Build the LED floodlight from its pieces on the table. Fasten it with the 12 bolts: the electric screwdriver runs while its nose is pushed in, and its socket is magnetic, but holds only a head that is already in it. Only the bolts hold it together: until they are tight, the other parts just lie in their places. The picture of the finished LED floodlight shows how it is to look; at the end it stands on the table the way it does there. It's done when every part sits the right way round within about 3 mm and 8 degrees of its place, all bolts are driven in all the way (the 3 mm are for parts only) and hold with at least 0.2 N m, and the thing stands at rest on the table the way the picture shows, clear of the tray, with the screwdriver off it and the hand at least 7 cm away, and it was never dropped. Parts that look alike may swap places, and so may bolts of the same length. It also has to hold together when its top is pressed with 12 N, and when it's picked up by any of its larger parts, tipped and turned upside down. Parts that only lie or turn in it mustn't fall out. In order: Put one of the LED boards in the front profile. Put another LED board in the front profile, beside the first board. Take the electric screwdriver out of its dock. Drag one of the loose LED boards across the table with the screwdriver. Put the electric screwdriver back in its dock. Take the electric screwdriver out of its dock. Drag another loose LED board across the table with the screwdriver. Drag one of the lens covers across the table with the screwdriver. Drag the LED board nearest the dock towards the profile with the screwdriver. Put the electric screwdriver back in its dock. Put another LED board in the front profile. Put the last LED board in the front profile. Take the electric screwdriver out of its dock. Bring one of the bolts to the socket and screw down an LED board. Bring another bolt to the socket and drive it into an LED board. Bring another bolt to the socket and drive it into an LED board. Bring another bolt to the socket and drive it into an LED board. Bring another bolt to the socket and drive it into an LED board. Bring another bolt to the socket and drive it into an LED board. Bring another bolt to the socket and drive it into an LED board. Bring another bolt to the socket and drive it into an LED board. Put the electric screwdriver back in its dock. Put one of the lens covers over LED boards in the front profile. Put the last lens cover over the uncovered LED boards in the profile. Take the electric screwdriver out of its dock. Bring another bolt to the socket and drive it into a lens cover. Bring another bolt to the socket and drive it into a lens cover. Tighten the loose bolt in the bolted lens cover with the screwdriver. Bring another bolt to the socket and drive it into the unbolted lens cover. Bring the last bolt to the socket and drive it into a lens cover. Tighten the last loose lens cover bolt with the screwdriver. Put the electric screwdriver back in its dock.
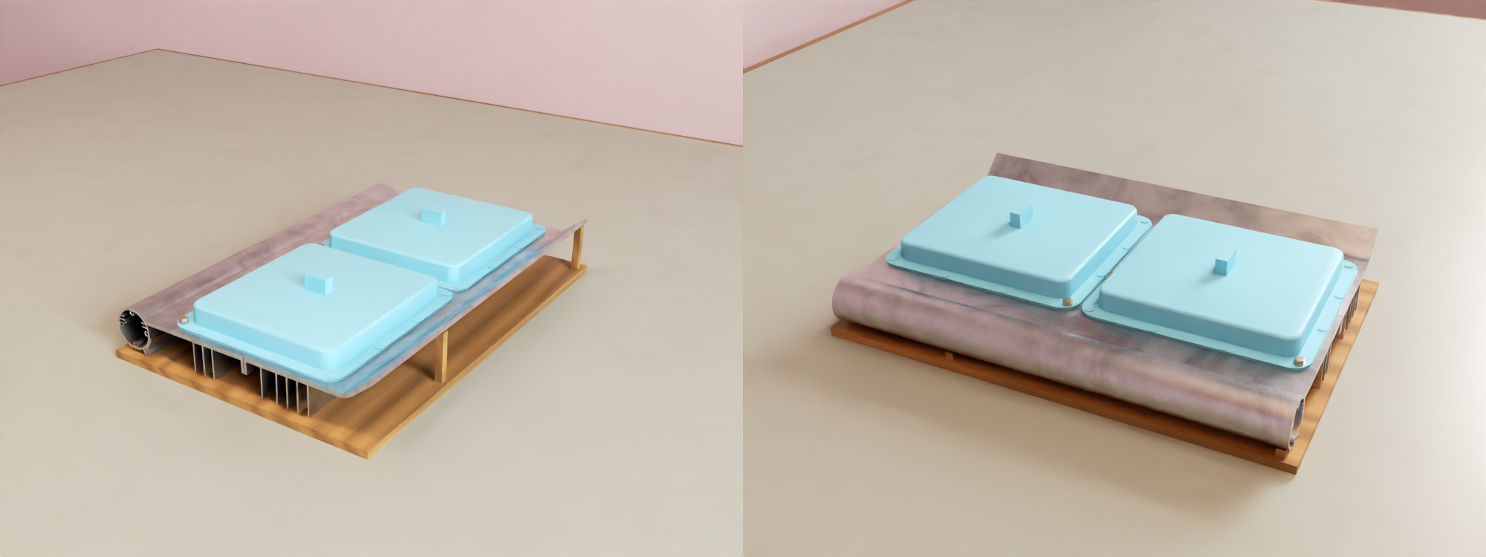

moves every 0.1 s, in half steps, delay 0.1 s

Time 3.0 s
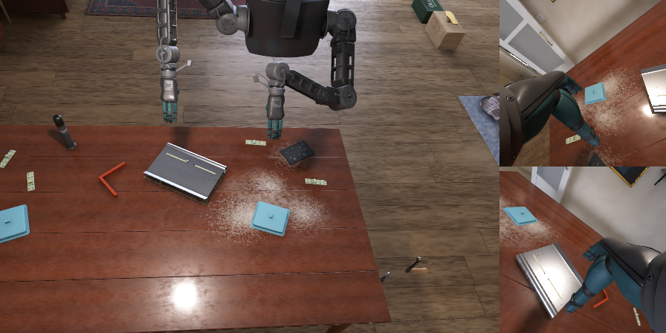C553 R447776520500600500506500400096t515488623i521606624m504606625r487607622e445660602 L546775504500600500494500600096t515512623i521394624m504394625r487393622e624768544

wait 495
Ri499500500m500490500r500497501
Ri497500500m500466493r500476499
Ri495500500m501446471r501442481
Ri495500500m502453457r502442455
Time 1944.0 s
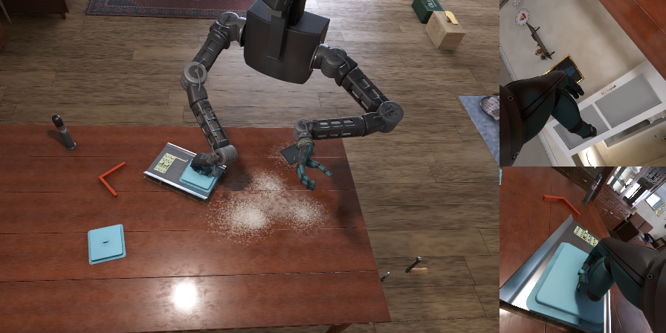C553 R475839486495600503411495545000t517536606i519554608m506544565r490542557e465757548 L587765432565500424576501565075t515498625i521408626m504408626r487407622e661755506

hold
hold
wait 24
Ri501496497
hold
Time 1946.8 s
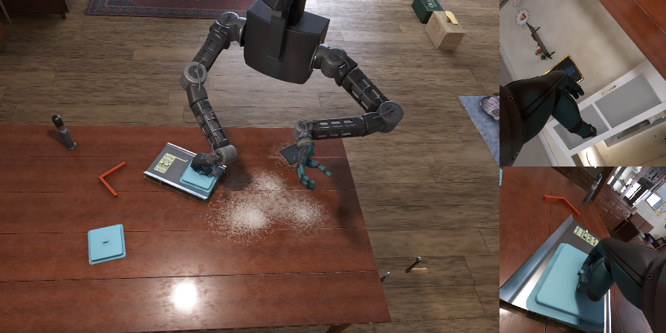C553 R475839486495600503411495545000t517536607i519553608m506544565r490542557e465757548 L587765432565500424576501565075t515498625i521408626m504408626r487407622e661755506

hold
R497506499500502500500
R495512496501504502500
R498514496501504502500
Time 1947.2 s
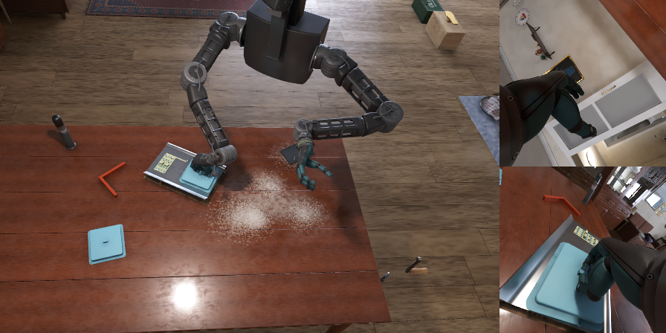C553 R475840486495600503411495545000t517536607i519553608m506544565r490542557e466758548 L587765432565501424576501565075t515498625i521408626m504408626r487407622e661755506

R499514498
R497510499
R499508498
hold
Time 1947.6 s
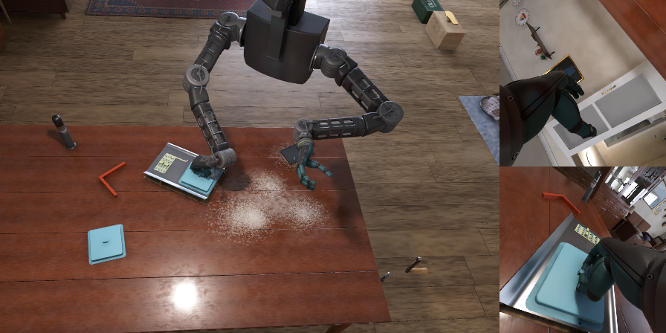C553 R474843486495600503412494547000t517536607i519553608m506544565r490542557e468760548 L587765432565501424576501565075t515498625i521408626m504408626r487407622e661755506

hold
Rt501505498i500496498
hold
hold
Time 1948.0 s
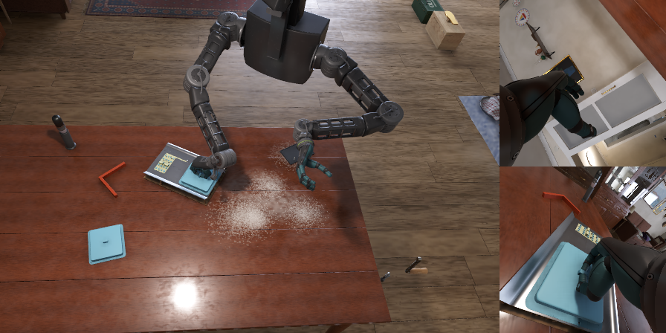C553 R474843485495600503412494547000t517536606i519553608m506544565r490542557e468760548 L587765432565501424576501565075t515498625i521408626m504408626r487407622e661755506

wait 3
R498502501
hold
hold
R501502502
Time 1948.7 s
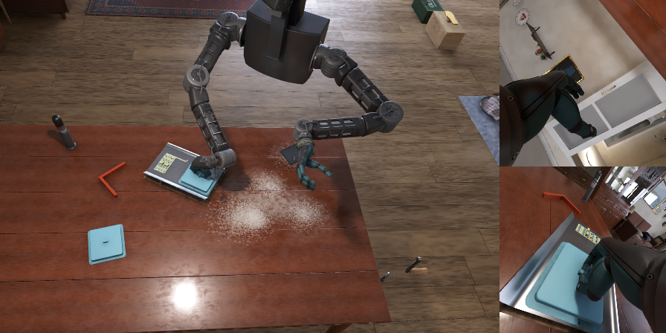C553 R474843486495600503412494547000t517536606i519553608m506544565r490542557e468760548 L587765432565500424576501565075t515498625i521408626m504408626r487407622e661755506

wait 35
Rt500503499i500498499
Rt500501500i500499500
Rt500498500i500502500
Rt500495501i499504500
Rt500493500i499510500m500499504r500499503
Rt500492500i499508500m500500506r500499505
